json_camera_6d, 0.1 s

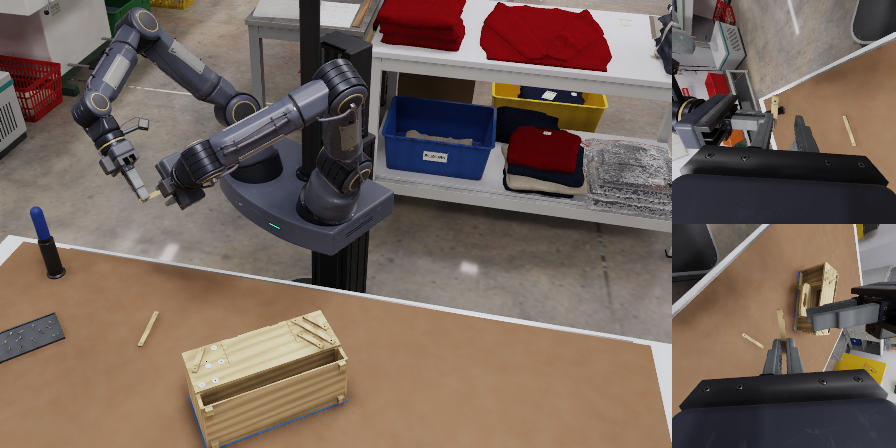R -442 -65 1493, 49 86 9, 47 -17 -87, 6. L -383 -68 1468, -54 25 81, 51 86 7, 30. Base. Camera 1186, 2 -79 -62
{"right": {"position": [-0.442, -0.065, 1.493], "rotation": [0.734, -0.472, 0.488, 0.466, -0.172, -0.868], "gripper": 0.006}, "left": {"position": [-0.383, -0.068, 1.468], "rotation": [0.673, -0.450, 0.587, 0.509, 0.857, 0.073], "gripper": 0.030}, "base": [0.000, 0.000, 0.000]}

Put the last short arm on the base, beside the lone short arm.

{"right": {"position": [-0.427, -0.060, 1.487], "rotation": [0.685, -0.456, 0.569, 0.515, -0.250, -0.820], "gripper": 0.000}, "left": {"position": [-0.383, -0.068, 1.468], "rotation": [0.673, -0.449, 0.588, 0.509, 0.858, 0.072], "gripper": 0.030}, "base": [0.000, 0.000, -0.001]}
